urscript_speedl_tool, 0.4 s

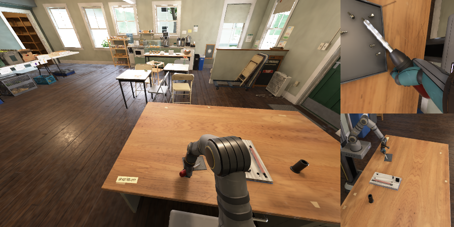R 70 713 352, -56 77 30, 37 56 -74, 0, tips 31 55 85, 17 30 60, 5 29 59. Base. Camera 733, 0 59 80, 100 0 0

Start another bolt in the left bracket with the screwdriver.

speedl(in_tool([0.042, 0.001, -0.018, 0.00, 0.00, 0.00]), a=5)
rq_move(255)
set_thumb([0.000, 0.000, 0.000])
set_index([0.000, 0.000, 0.000])
set_middle([0.000, 0.000, 0.000])
set_base([0.000, 0.000, 0.000])
